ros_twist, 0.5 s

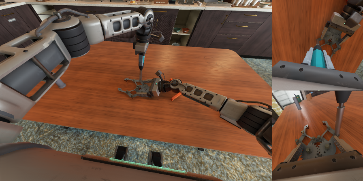R 494 26 793, 21 87 -45, 97 -24 0, 103. L 572 41 932, 1 0 -100, -99 13 -1, 30. Base. Head 8 52. Camera 111 10 1246, 61 8 -79, 14 -99 0

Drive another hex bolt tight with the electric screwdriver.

right_twist: {linear: {x: 0.000, y: 0.000, z: 0.000}, angular: {x: 0.00, y: 0.00, z: 0.00}}
right_gripper: {position: 0.103}
left_twist: {linear: {x: 0.002, y: -0.002, z: 0.036}, angular: {x: 0.00, y: 0.00, z: 0.00}}
left_gripper: {position: 0.020}
cmd_vel: {linear: {x: 0.000, y: 0.000}, angular: {z: 0.000}}
head: {pan: 0.00, tilt: 0.00}
